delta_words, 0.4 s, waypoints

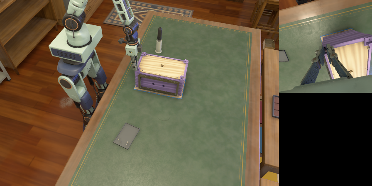R -32 1055 1081, 6 100 -2, 26 1 97, 11. Base. Camera 2000, 0 77 64, 100 1 0

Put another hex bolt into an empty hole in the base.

R left 1 up 13 near 5 tipaway 1 cw 1 B500500500
